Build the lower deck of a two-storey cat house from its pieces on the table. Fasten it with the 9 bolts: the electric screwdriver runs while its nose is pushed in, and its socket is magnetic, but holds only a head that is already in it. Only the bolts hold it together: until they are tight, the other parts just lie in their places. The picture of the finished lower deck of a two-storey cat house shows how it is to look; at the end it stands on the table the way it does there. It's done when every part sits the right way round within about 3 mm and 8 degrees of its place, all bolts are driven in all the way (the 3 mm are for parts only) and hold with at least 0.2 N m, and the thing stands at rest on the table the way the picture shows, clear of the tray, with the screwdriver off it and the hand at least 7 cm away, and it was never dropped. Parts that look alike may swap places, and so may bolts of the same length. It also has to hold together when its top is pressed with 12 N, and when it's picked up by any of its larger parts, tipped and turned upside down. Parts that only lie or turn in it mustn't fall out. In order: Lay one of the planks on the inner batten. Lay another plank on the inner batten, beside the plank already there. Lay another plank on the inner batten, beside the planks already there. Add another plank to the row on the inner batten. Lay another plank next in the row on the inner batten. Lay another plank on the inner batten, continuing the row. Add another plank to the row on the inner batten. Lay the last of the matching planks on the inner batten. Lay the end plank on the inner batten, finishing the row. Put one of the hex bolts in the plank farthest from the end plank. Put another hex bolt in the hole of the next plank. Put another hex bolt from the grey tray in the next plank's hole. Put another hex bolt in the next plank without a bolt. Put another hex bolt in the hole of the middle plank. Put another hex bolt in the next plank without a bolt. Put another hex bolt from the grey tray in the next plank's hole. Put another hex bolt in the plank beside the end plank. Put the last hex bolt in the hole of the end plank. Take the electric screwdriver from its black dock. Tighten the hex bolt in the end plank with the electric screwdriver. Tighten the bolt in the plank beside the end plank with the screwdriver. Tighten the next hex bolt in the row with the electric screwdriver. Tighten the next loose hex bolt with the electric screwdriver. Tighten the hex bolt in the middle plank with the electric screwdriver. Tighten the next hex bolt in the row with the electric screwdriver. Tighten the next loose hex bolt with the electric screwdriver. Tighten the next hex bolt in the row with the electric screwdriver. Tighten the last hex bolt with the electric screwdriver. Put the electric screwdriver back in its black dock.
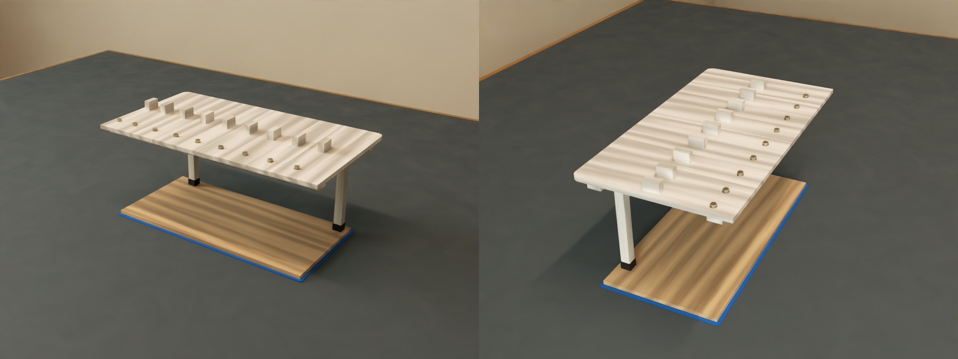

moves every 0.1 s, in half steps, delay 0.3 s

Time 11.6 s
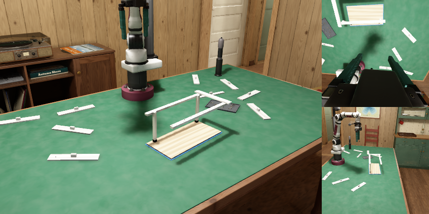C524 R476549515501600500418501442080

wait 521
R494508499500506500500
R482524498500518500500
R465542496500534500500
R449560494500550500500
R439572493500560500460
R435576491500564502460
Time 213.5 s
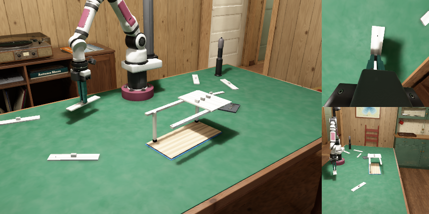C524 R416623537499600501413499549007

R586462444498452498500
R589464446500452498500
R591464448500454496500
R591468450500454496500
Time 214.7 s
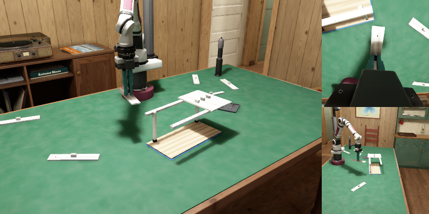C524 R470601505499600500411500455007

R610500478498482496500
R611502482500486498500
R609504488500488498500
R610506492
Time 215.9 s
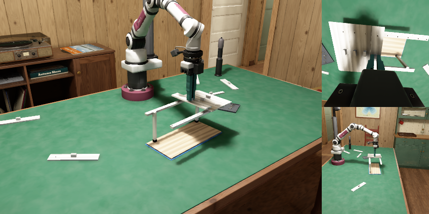C524 R527604496500600501426500433007

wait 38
R500502500
R500504500
R502506500
hold
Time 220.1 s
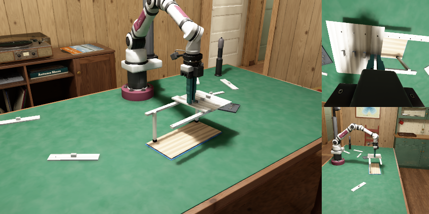C524 R527606496500600501427501432007

R502502500
R500502500
R500504500
R500504500
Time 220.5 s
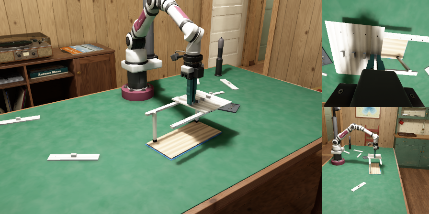C524 R528607496500600501427501432007

R500506500
hold
hold
hold
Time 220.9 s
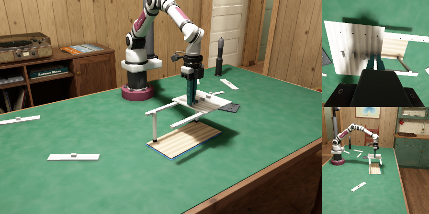C524 R528607496500600501427501432007

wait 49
R500504500498500500514
R500504500498500500513
R500504500500500500500
hold
R500494500
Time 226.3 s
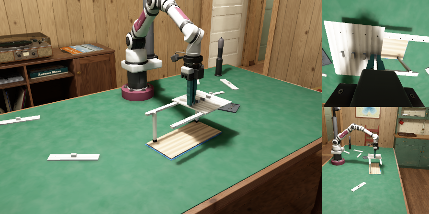C524 R528608496500600500427500432007

R500478500
R492464497500502500500
R460470484498508498500
R426486472496514496500
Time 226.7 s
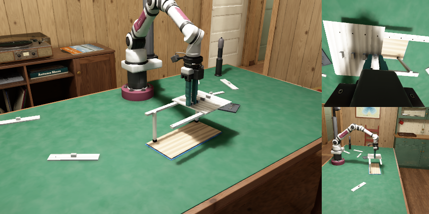C524 R528608496500600500427500432020

R407496464495518494500
R401500461495520494514
R401502463496520496500
R399502463494520497500
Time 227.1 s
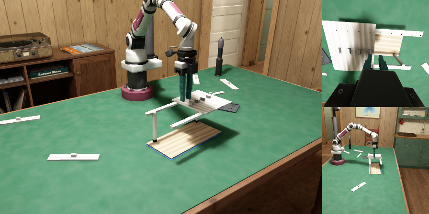C524 R518602492502600498422501437020

R397500461492520497500
R397500461492522499500
R399500461494522499500
R399500459494520499500
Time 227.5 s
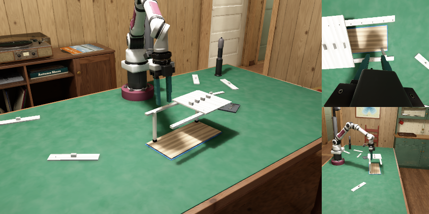C524 R500602485506600494415502447034

R397502459492520499500
R397510461492520499500
R399518459492520499500
R401528461492520501500
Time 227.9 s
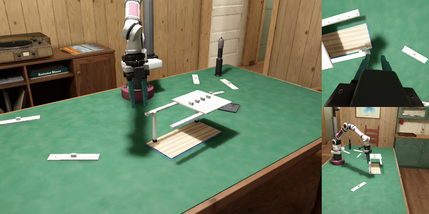C524 R478602477507599489408502461034

R403540462490520501500
R407550464490520501500
R414556465492520501500
R416562467492518501500
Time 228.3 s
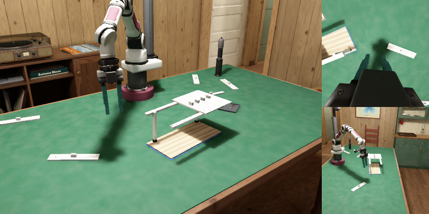C524 R457606469507598483403502474034

R420566471492516503500
R424568470492516503500
R435562475492514503500
R450554481494512501500
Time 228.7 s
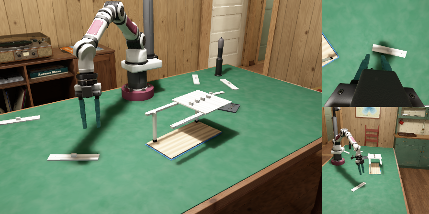C524 R437619461504597477401501488034

R473546489
R491536495
R500520498498500502500
hold
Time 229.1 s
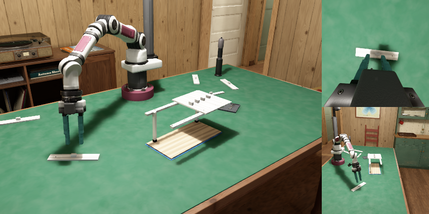C524 R425629457501596473400501497034

hold
hold
hold
hold
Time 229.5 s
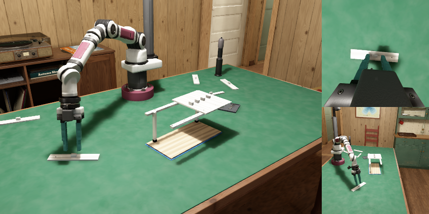C524 R424634457500596472400500498034

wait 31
R500502500
R500512500
R500522500
R500526502
R500522502
R500512500
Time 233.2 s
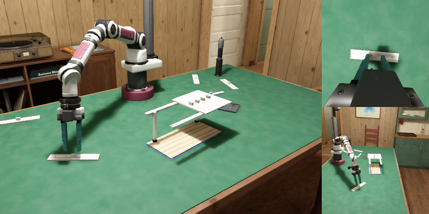C524 R424635457500596472400500498034

R500504500
hold
R500500500500500500466
hold
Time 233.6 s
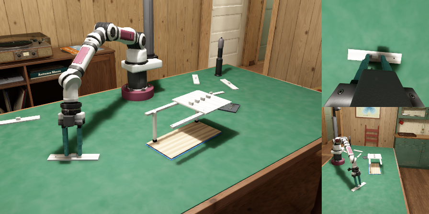C524 R424639457500596472400500498034

hold
hold
hold
hold
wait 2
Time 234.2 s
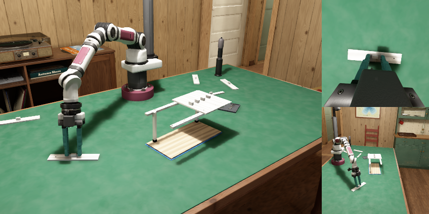C524 R424639457500596472400500498025

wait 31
R500494500
R500476502
R511458505500494500500
R538446512504476502500
R565442521506458503500
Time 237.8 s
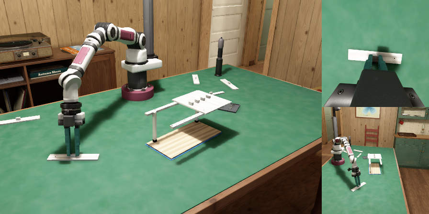C524 R424639457500596472400500498017

R580440527509446505500
R584440529508442503500
R586440529508442503500
R588438528508442501500
